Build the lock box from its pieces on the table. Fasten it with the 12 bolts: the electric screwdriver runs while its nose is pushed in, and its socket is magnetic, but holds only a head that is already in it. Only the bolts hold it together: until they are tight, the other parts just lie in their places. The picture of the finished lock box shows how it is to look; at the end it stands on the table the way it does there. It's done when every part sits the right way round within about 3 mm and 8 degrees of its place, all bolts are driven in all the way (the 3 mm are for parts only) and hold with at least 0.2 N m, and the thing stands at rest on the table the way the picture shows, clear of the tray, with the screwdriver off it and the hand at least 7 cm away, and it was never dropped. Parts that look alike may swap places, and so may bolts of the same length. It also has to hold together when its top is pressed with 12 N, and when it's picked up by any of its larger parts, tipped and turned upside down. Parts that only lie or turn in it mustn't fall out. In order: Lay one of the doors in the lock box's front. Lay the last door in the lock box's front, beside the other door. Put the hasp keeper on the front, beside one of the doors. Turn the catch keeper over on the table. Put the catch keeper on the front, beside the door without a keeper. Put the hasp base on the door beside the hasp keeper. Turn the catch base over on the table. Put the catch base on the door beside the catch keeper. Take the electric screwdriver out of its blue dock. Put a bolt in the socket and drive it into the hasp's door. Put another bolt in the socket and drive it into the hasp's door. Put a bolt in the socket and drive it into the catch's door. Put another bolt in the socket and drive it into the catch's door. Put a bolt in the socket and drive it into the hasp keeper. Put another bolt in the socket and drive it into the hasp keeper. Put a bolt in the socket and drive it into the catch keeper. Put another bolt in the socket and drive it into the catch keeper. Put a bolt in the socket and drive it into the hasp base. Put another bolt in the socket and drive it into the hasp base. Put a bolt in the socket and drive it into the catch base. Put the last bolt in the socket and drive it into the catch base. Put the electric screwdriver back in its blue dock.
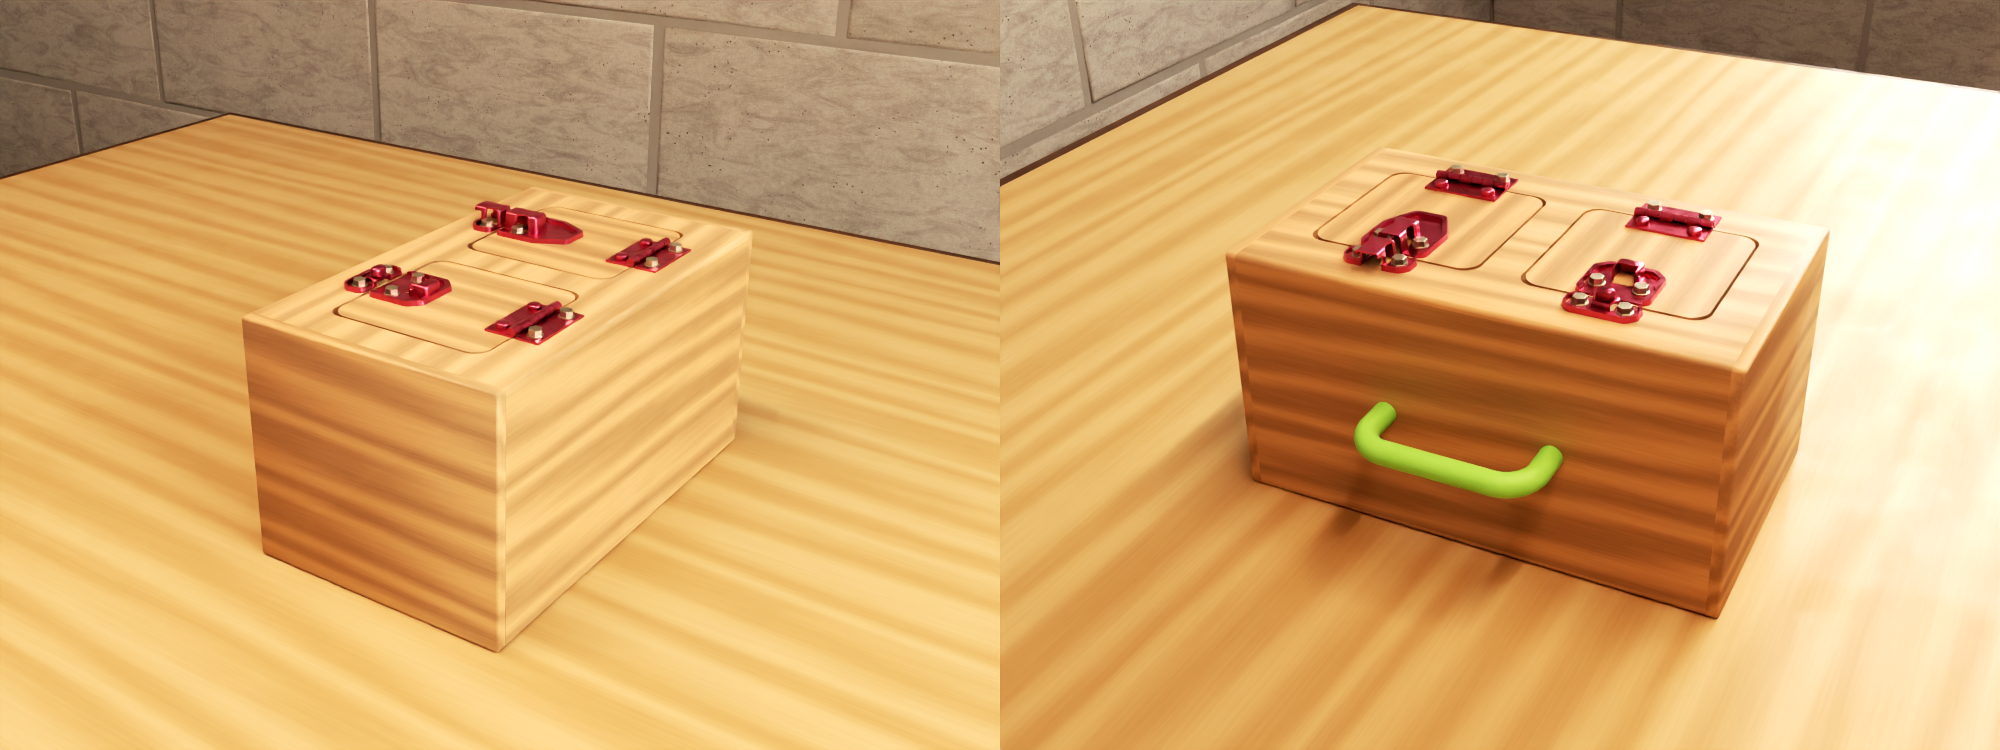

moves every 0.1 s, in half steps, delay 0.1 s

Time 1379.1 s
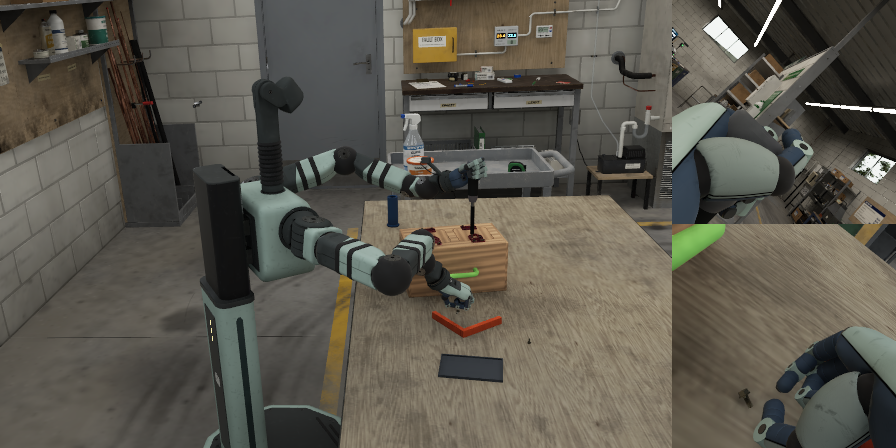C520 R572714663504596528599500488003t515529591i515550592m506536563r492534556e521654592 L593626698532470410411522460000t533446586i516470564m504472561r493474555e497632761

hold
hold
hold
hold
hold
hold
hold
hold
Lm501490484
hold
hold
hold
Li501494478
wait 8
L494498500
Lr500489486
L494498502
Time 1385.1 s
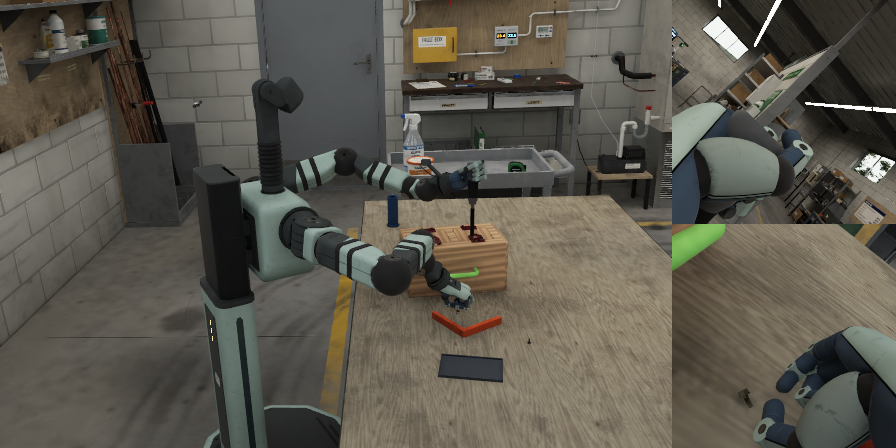C520 R572714663504596528599500488003t515529591i515550592m506536563r492534556e521654592 L593627697532470410411523461000t532446586i517470564m505472561r492474555e498633761

hold
hold
hold
hold
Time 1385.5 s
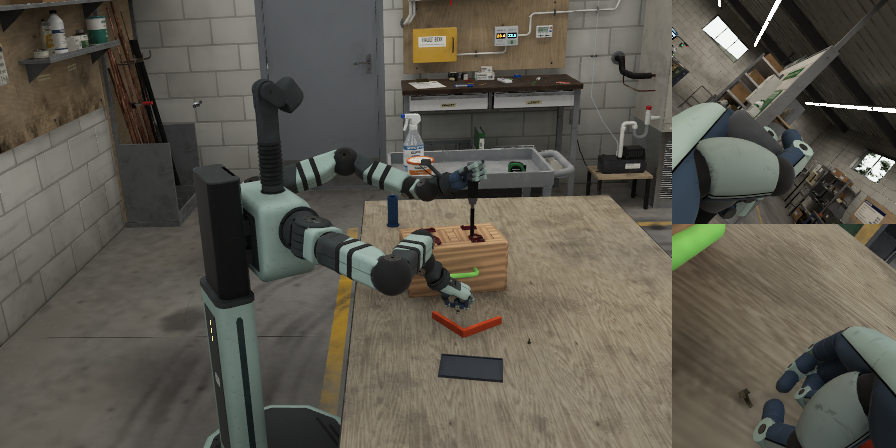C520 R572714663504596528599500488003t515529591i515550592m506536563r492534556e521654592 L593627697532470410411523461000t532446586i517470564m505472561r492474555e498633761

hold
hold
hold
Lt497490494m501490484
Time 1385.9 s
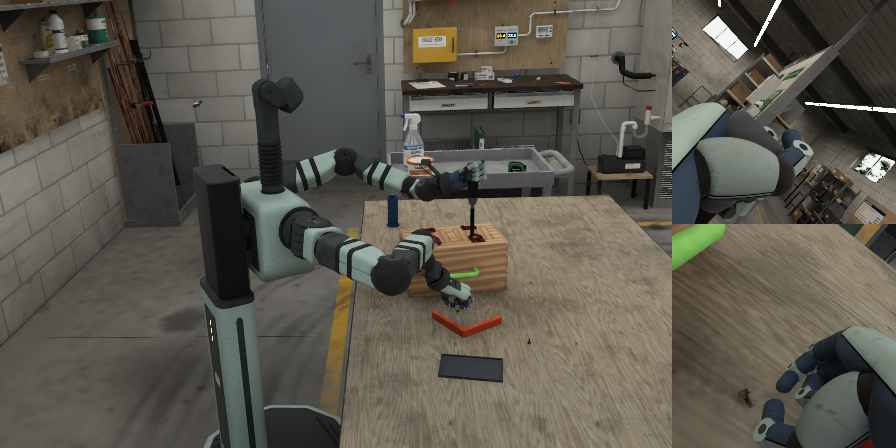C520 R572714663504596528599500488003t515529591i515550592m506536563r492534556e521654592 L593627697532470410411523461000t532446586i517470564m505472561r492474555e498633761

hold
Lr502489486
hold
hold
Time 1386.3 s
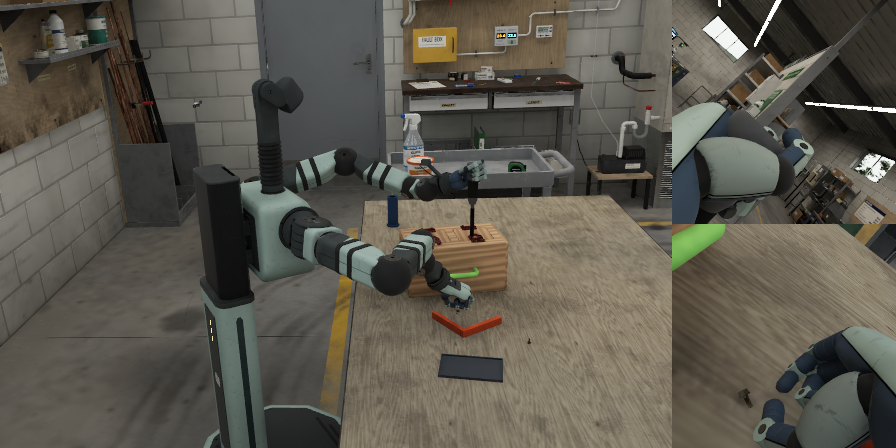C520 R572714663504596528599500488003t515529591i515550592m506536563r492534556e521654592 L593627697532470410411523461000t533447586i517470564m505472561r493474555e498633761

hold
Lt495490494
hold
hold
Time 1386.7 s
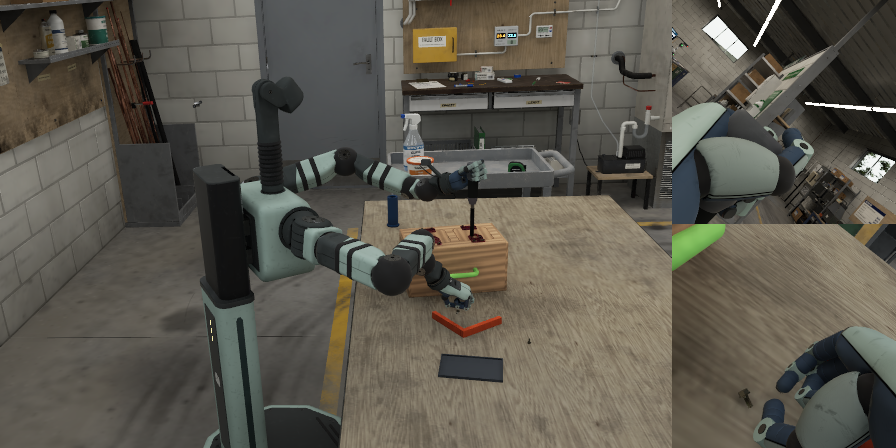C520 R572714663504596528599500488003t515529591i515550592m506536563r492534556e521654592 L593627697532470410411523461000t533447586i517470564m505472561r493474555e498633761

Lm500490484
hold
Lr501489487
Li500493478
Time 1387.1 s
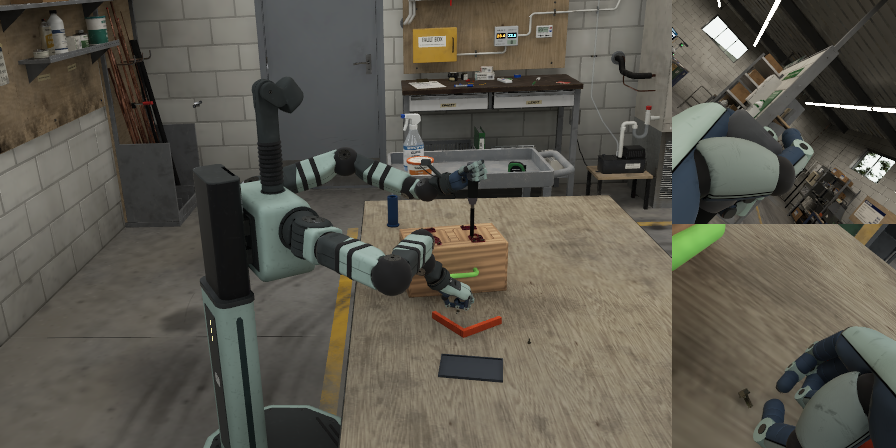C520 R572714663504596528599500488003t515529591i515550592m506536563r492534556e521654592 L593627697532470410411523461000t533446586i517470564m505472561r493474555e498633761

hold
L496498501
L498502501
L498504501
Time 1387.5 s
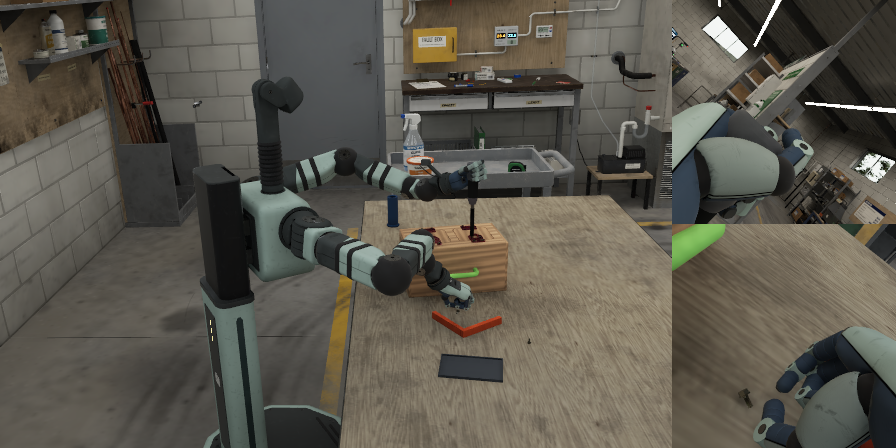C520 R572714663504596528599500488003t515529591i515550592m506536563r492534556e521654592 L593627697532470410411523461000t533446586i516470564m505472561r493474555e498633761

L496504499
L496504499
L497506499
L497510497
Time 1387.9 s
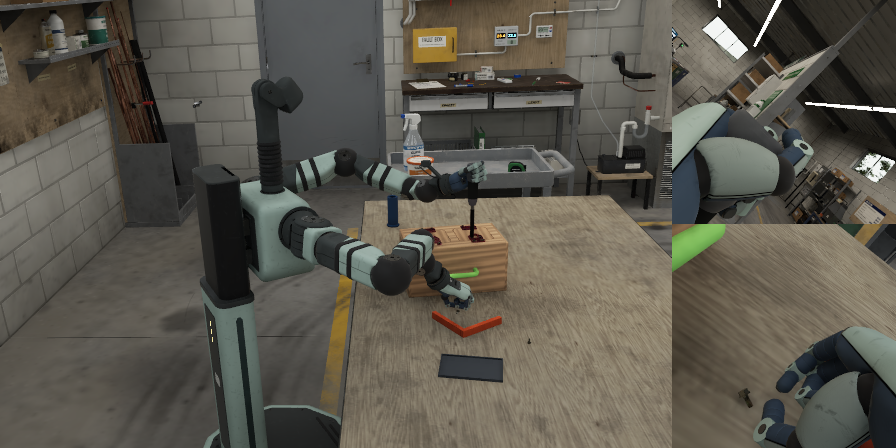C520 R571714663504596528599500488003t515529591i515550592m506536563r492534556e521654592 L593628697532470410411523461000t533446586i516470564m505472561r493474555e498633761

L497510499
L497510499
hold
hold
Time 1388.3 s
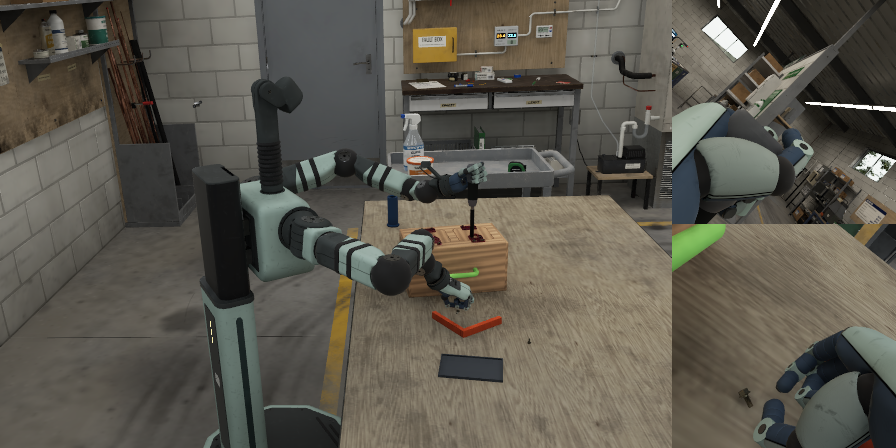C520 R571714663504596528599500488003t515529591i515550592m506536563r492534556e521654592 L593629697532471410411523461000t533446586i516470564m505472561r493474555e498634761

L500508500
hold
hold
L498508501
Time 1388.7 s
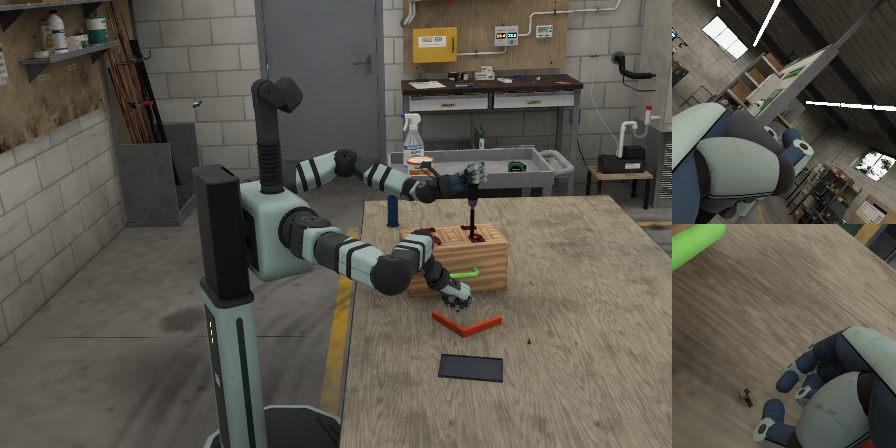C520 R571714663504596528599500488003t515529591i515550592m506536563r492534556e521654592 L593629696532471410411523461000t533446586i516470564m505472561r493474555e498634761

hold
L498510501
hold
hold
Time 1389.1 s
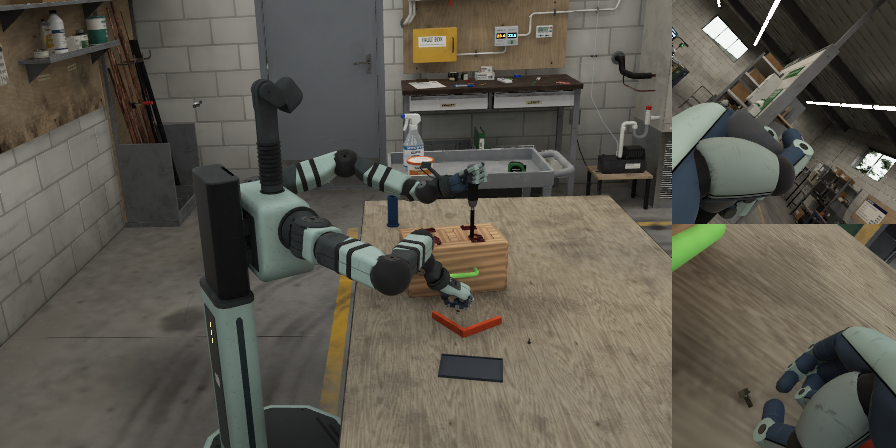C520 R571714663504596528599500488003t515529591i515550592m506536563r492534556e521654592 L593629697532471410411523461000t533446586i516470564m505472561r493474555e498634761

hold
hold
Lr500489486
hold
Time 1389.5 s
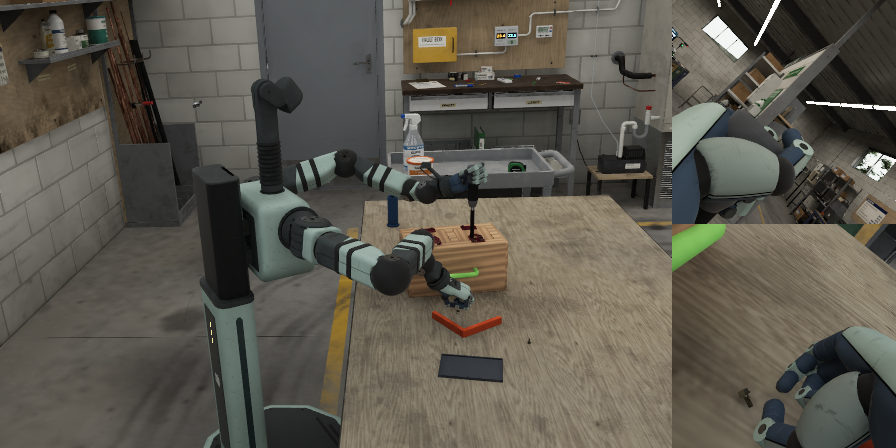C520 R571714663504596528599500488003t515529591i515550592m506536563r492534556e521654592 L593629697532471410411523461000t533446586i516470564m505472561r493474555e498634761

L496510501
hold
L498510501
Li501494478
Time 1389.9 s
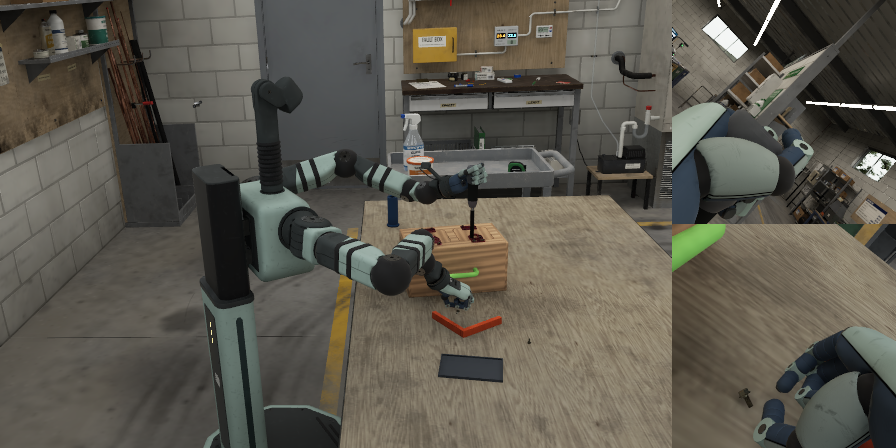C520 R571714663504596528599500488003t515529591i515550592m506536563r492534556e521654592 L593629697532471410411523461000t533446586i516470564m505472561r492474555e498634761

hold
hold
hold
L498510501
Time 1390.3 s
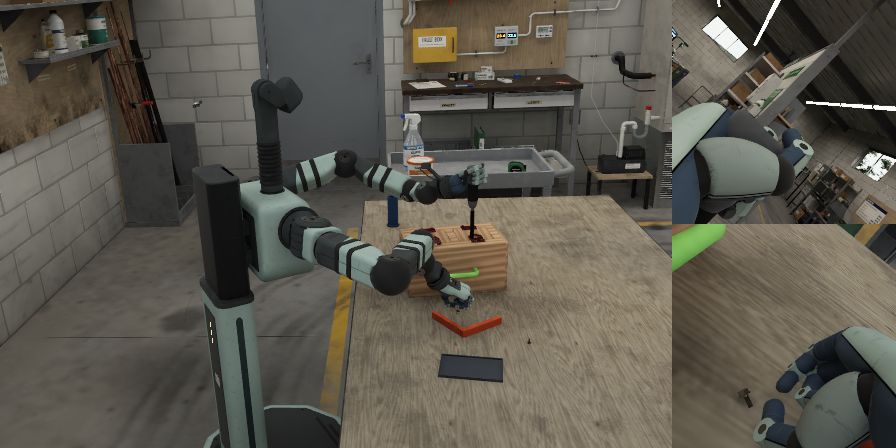C520 R571714663504596528599500488003t515529591i515550592m506536563r492534556e521654592 L593630697532471410411523461000t533446586i517470564m505472561r492474555e498634761

hold
Lr501489487
hold
hold
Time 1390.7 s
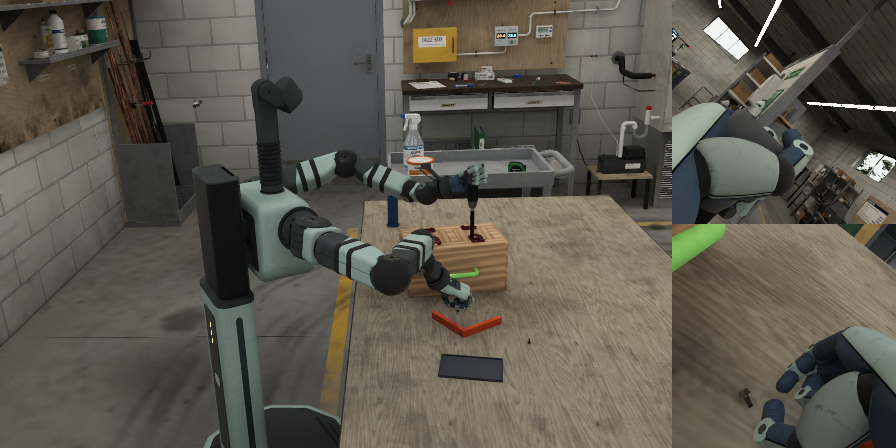C520 R571714663504596528599500488003t515529591i515550592m506536563r492534556e521654592 L593630697533471410411523460000t533447586i517470564m505472561r492474555e498634761

hold
hold
hold
hold
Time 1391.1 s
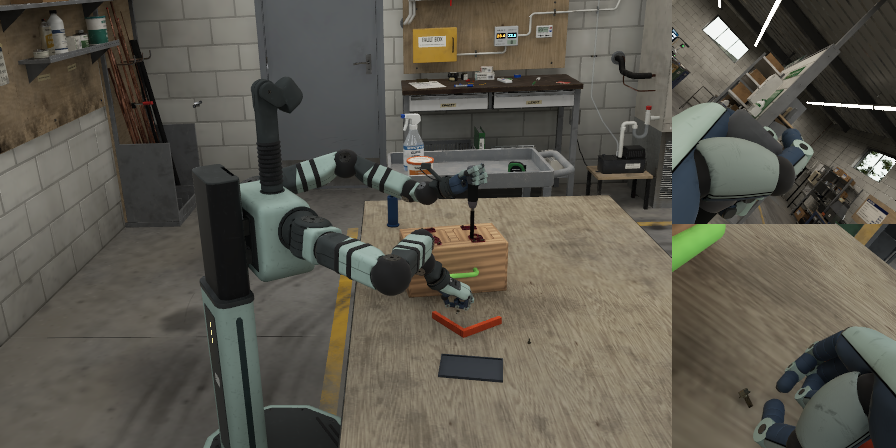C520 R571714663504596528599500488003t515529591i515550592m506536563r492534556e521654592 L593630697533471410411523460000t533446586i517470564m505472561r492474555e498634761

hold
hold
hold
hold
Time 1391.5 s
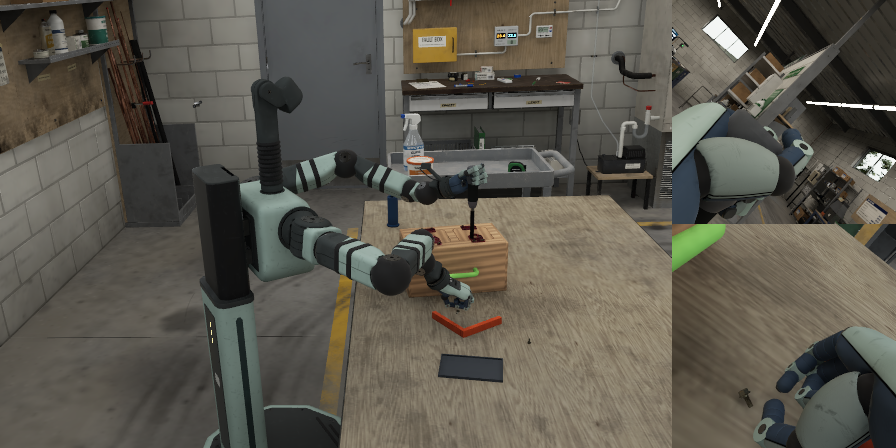C520 R571714663504596528599500488003t515529591i515550592m506536563r492534556e521654592 L593630697532471410411523461000t533446586i517470564m505472561r492474555e498634761

hold
hold
Li500493478
hold
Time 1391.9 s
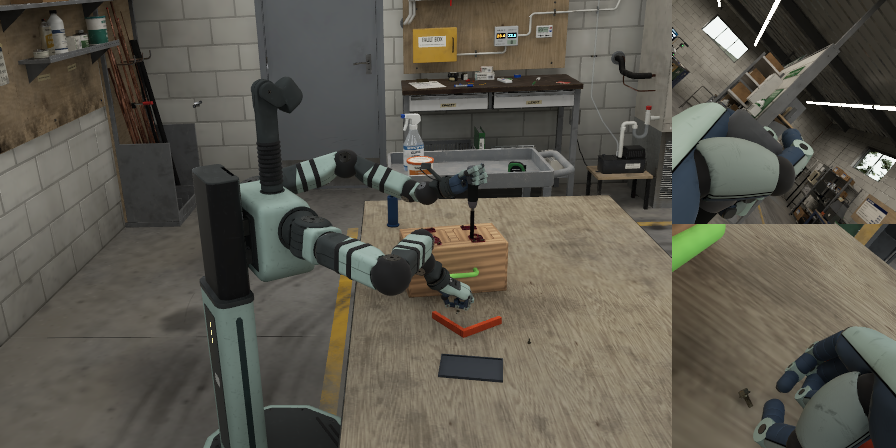C520 R571714663504596528599500488003t515529591i515550592m506536563r492534556e521654592 L593630697532471410411523461000t533446586i517470564m505472561r492474555e498635761

hold
hold
hold
hold
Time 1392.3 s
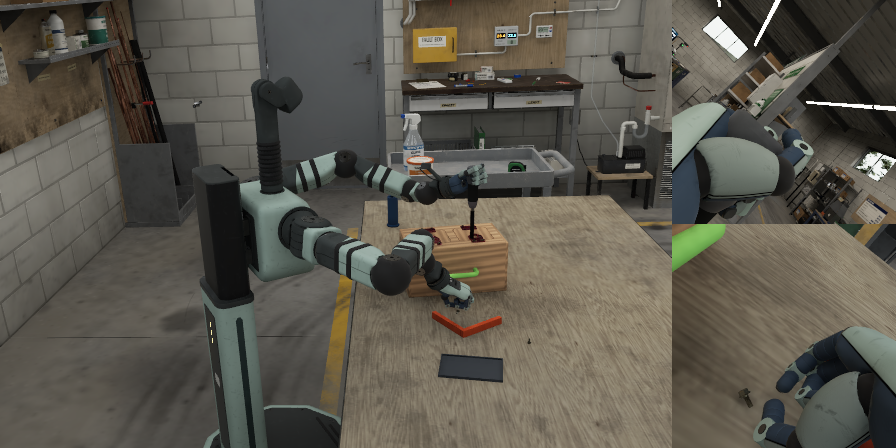C520 R571714663504596528599500488003t515529591i515550592m506536563r492534556e521654592 L593630697532471410411523461000t533446586i516470564m505472561r492474555e498634761

hold
Lr500489486
hold
hold
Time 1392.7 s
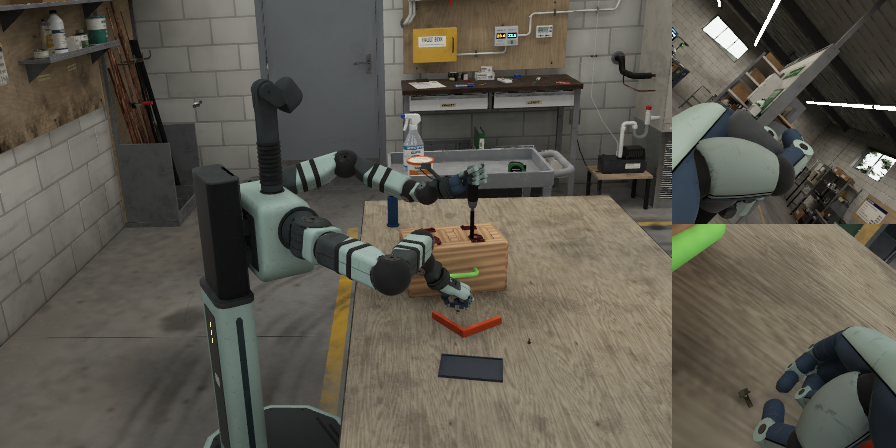C520 R571714663504596528599500488003t515529591i515550592m506536563r492534556e521654592 L593630697532471410411523461000t533446586i516470564m505472561r492474555e498634761

hold
Lt496490494
hold
hold
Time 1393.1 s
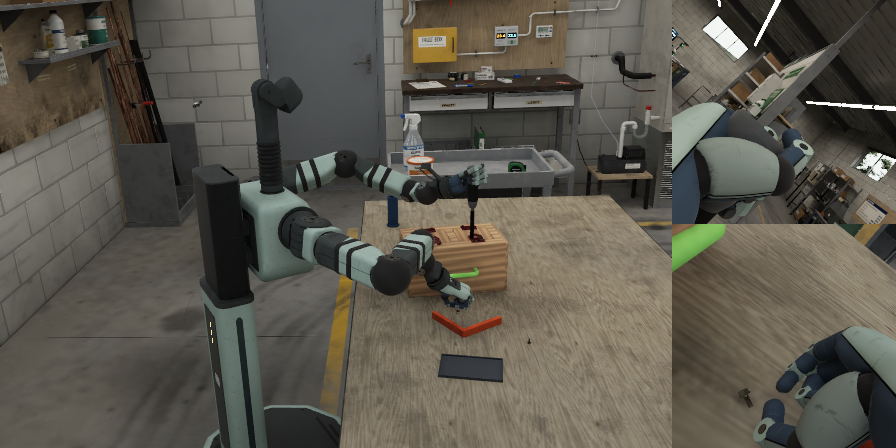C520 R571714663504596528599500488003t515529591i515550592m506536563r492534556e521654592 L593630697532471410411523461000t533446586i516470564m505472561r492474555e498635761

hold
hold
Lr501489486
hold
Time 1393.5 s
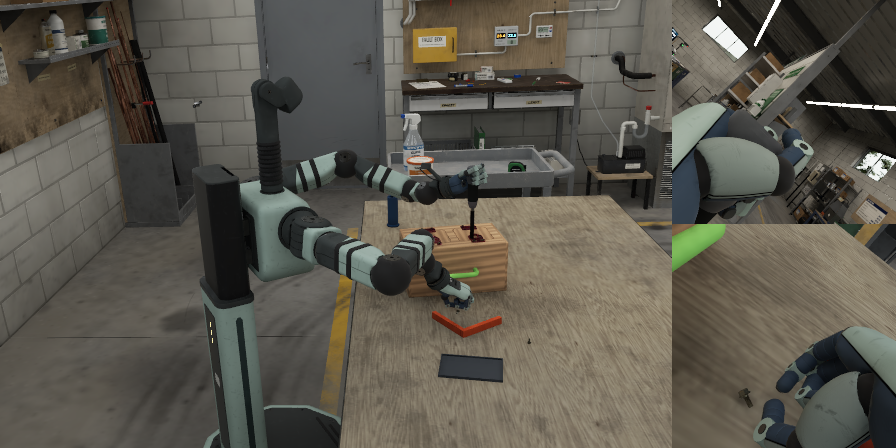C520 R571714663504596528599500488003t515529591i515550592m506536563r492534556e521654592 L593630697532471410411523461000t533446586i516470564m505472561r492474555e498635761

hold
hold
hold
hold
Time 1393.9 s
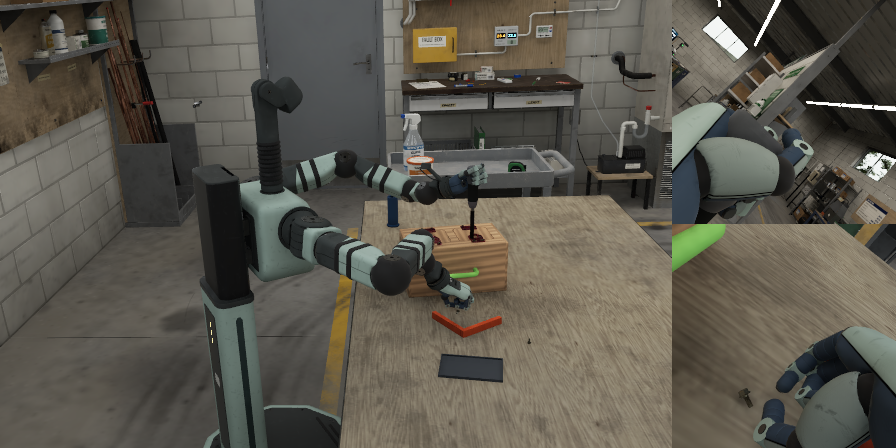C520 R571714663504596528599500488003t515529591i515550592m506536563r492534556e521654592 L593630697532471410411523461000t533446586i516470564m505472561r492474555e498635761

Lm501490484
hold
hold
hold
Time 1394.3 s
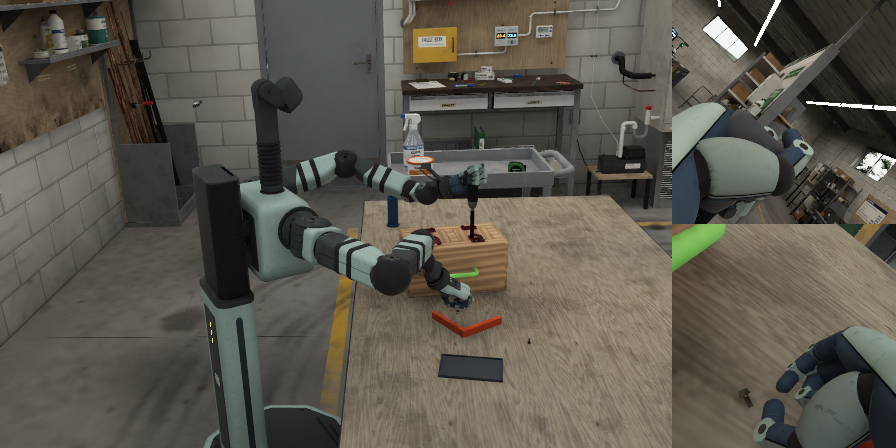C520 R571714663504596528599500488003t515529591i515550592m506536563r492534556e521654592 L593630697532471410411523461000t533446586i516470564m505472561r492474555e498635761

hold
hold
hold
Li501494478
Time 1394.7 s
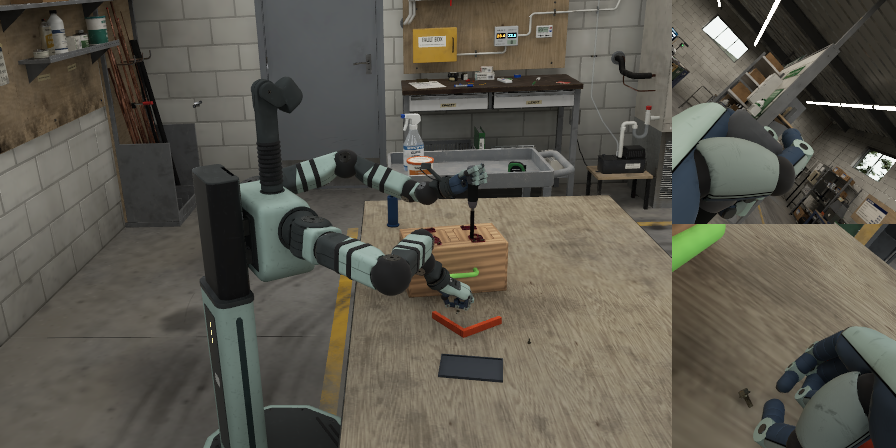C520 R571714663504596528599500488003t515529591i515550592m506536563r492534556e521654592 L593630697532471410411523461000t533446586i516470564m505472561r492474555e498635761

hold
hold
hold
hold
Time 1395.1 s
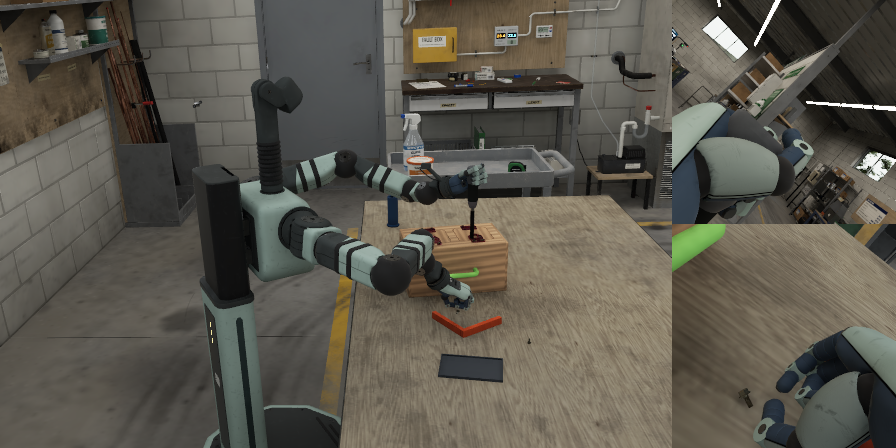C520 R571714663504596528599500488003t515529591i515550592m506536563r492534556e521654592 L593630697532471410411523461000t533446586i517470564m505472561r492474555e498635761

hold
hold
hold
hold
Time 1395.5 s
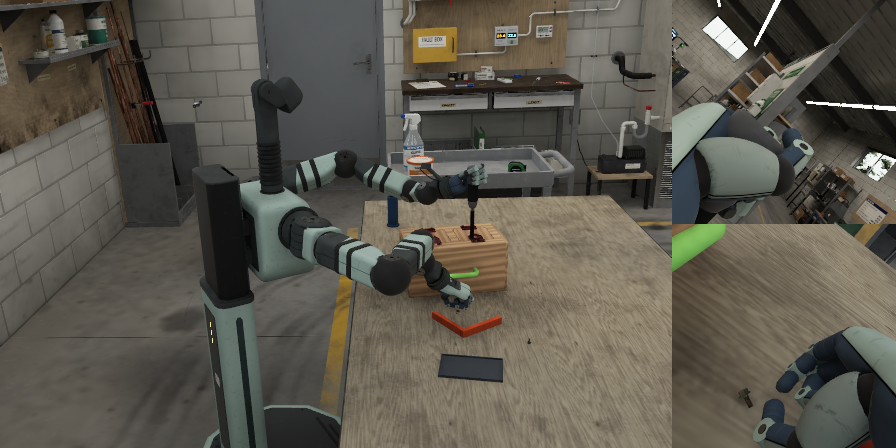C520 R571714663504596528599500488003t515529591i515550592m506536563r492534556e521654592 L593630697532471410411523461000t533446586i517470564m505472561r492474555e498635761

hold
hold
hold
Lm500490484
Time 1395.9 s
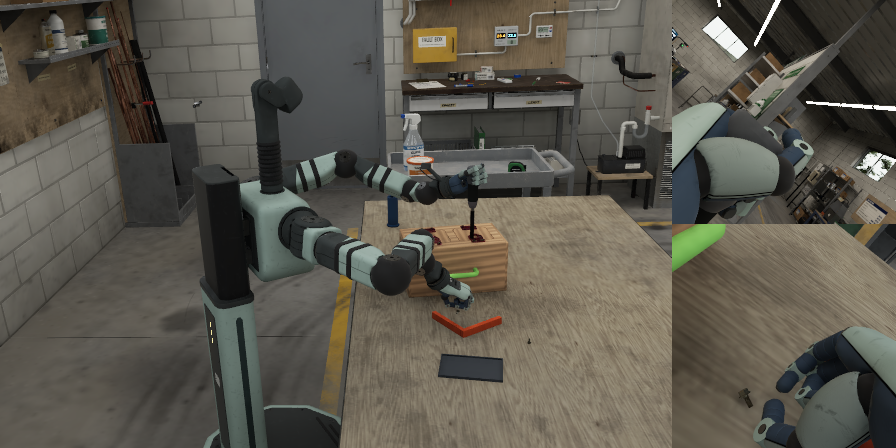C520 R571714663504596528599500488003t515529591i515550592m506536563r492534556e521654592 L593630697532471410411523461000t533446586i517470564m505472561r492474555e498635761

hold
hold
hold
Li500493478
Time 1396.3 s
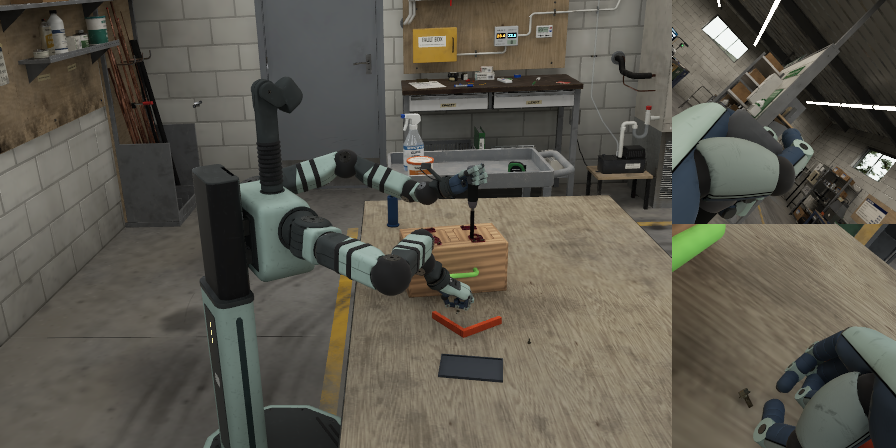C520 R571714663504596528599500488003t515529591i515550592m506536563r492534556e521654592 L593630697532471410411523461000t533446586i517470564m505472561r492474555e498635761

hold
R499500503500504500500
R497502503500510500500 L498506501
R496504508500518500500 L497502503
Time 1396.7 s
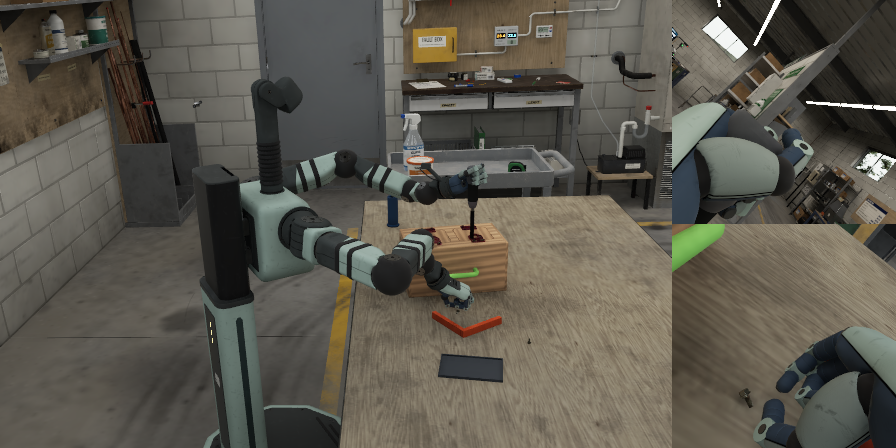C520 R571714663504596528599500486003t515529591i515550592m506536563r492534556e522654592 L593630697532471410411523461000t533446586i516470564m505472561r492474555e498635761

R497508511500528500500 L497498503
R499512515500534500500 L497494503
R497514516500532500500e555484564 L497492503
R497514511500528500500e548456562 L496486501
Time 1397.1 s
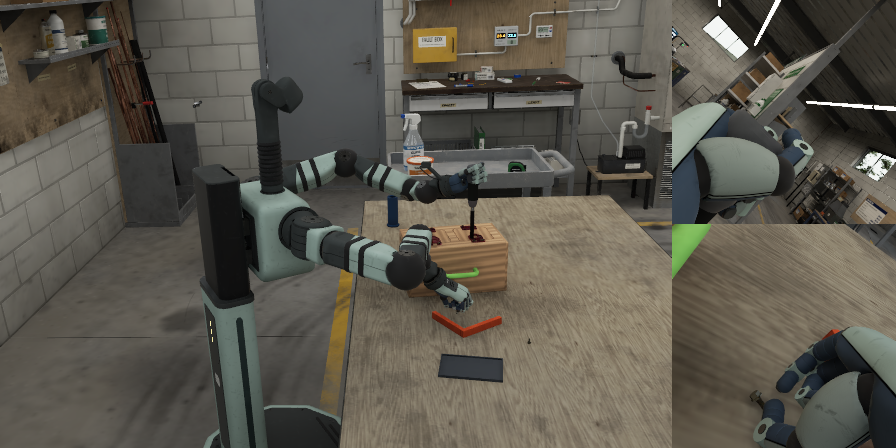C520 R572717666510596527593501464003t515529591i515550592m506536563r492534556e533654604 L593629697532471410411522461000t533446586i516470564m504472561r492474555e498633761

R497514505499520498500e533458548 L494478502t495490494
R496514499499512498500 L492470503e496500501
R496512499e510494516 L494470500
R497508499 L496476499
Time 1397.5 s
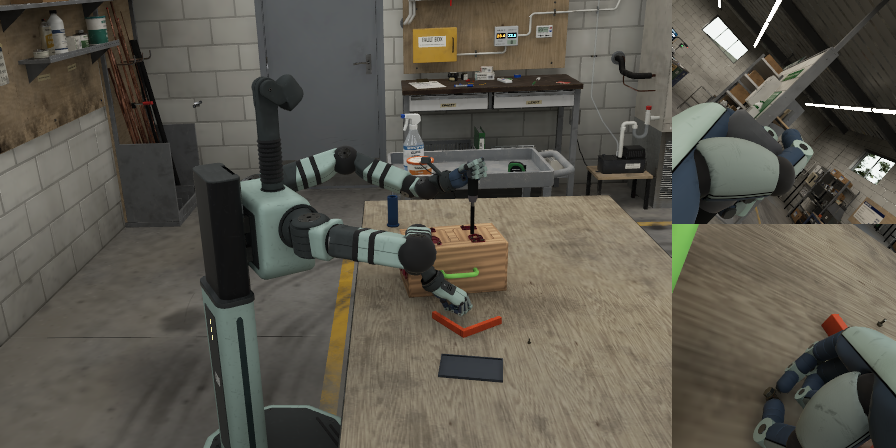C520 R571721666513596526589500455003t515529591i515550592m506536563r492534556e537649610 L593625697532470410411522460000t532446586i516470564m504472561r492474555e498632761

R500502500 L496472501
R496504501e504492505 L496482501
hold
hold
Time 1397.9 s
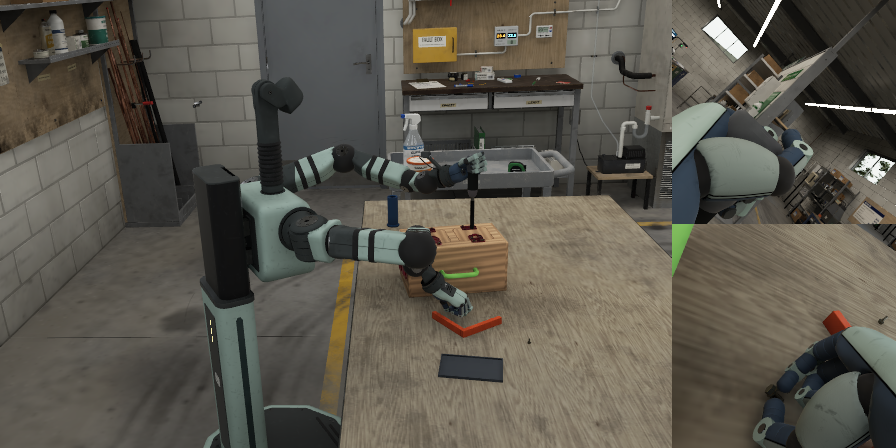C520 R572721666514596526589500455002t515529590i515550592m506536563r492534556e538647611 L593621697532470410411523460000t532446586i516470564m504472561r492474555e497630762

L497500499t496490494
hold
hold
Rt499499501
hold
